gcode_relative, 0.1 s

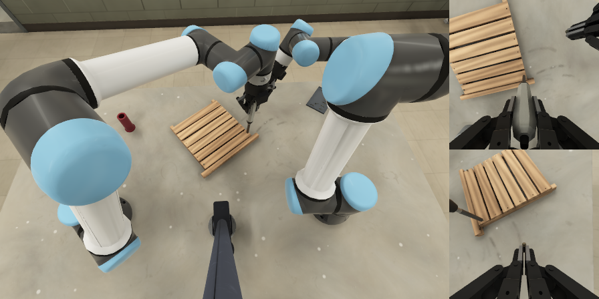R 552 -196 119, -24 46 -86, 97 19 -17, 2. L 390 -132 213, 0 0 -100, 38 -93 0, 27. Camera -97 -3 844, 45 -2 -89, -5 -100 0

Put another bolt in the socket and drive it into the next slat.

T1 G91 G1 X-3.5 Y21.5 Z-3.1 A2.6 B-0.1 C3.4 S0.0
T2 G91 G1 X2.0 Y1.3 Z0.0 A0.0 B0.0 C0.0 S16.8
